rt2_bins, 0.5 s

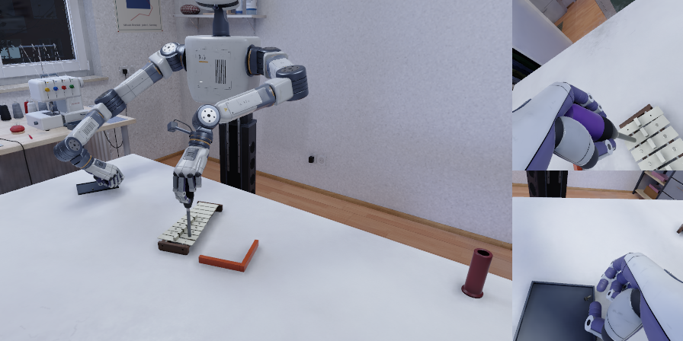R 493 -273 15, -29 -15 -95, -47 88 0, 7, tips 17 32 107, 18 63 108, 6 43 75, -10 40 66, -21 39 59. L 721 212 164, 0 1 -100, -100 -1 0, 27, tips 20 -23 124, 23 -65 126, 5 -63 125, -10 -44 56, -22 -42 51. Base. Camera 1510 713 617, -87 -33 -38, -36 93 1

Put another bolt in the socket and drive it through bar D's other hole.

0 128 128 128 128 128 128 238 128 128 128 128 128 128 128 128 128 128 128 128 128 128 128 128 128 127 128 128 128 224 127 128 128 128 128 128 129 127 128 128 128 128 128 128 128 128 128 128
